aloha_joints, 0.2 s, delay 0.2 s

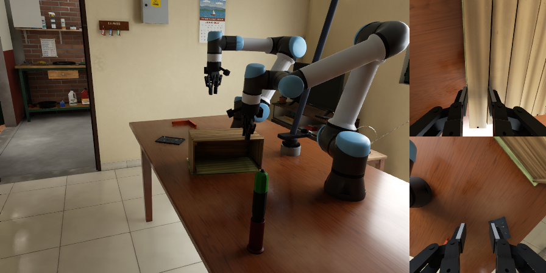R joints 1 -31 119 88 90 60, 330 -279 302, 0 0 -100, 86 52 0, 38. L joints 21 -13 128 117 80 9, 343 124 178, -4 -18 -98, -20 -96 18, 30. Camera 963 1176 561, -36 -88 -31, -93 37 2
[0.360, -0.221, 2.231, 2.043, 1.390, 0.155, 0.36, 0.023, -0.544, 2.078, 1.539, 1.569, 1.049, 0.44]

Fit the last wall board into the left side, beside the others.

[0.360, -0.219, 2.232, 2.045, 1.390, 0.155, 0.24, 0.023, -0.544, 2.078, 1.539, 1.569, 1.049, 0.44]
